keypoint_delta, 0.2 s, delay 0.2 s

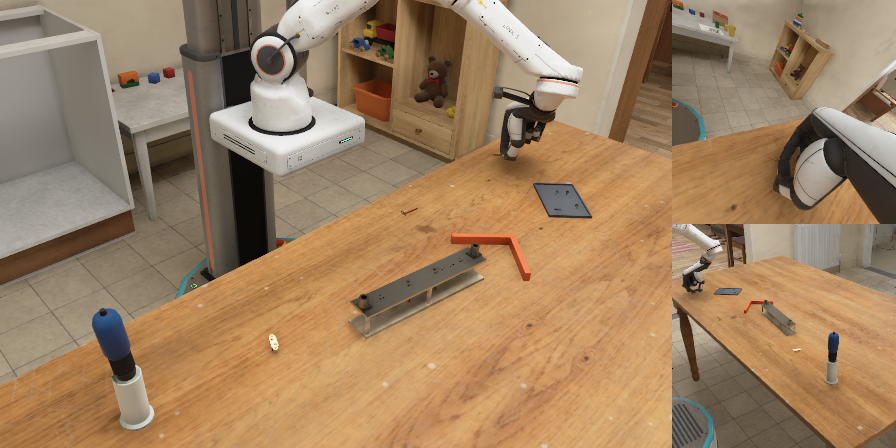R 443 691 1379, -13 99 1, 12 0 99, 0, tips 24 57 154, 27 74 156, 9 63 94, -14 59 84, -31 58 76. Base. Camera 717, 1 55 84, 100 -1 0

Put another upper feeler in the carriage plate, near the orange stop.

R466441451533502507533500507t500503499i500498499m500500500r500500500l501499501 B500500500
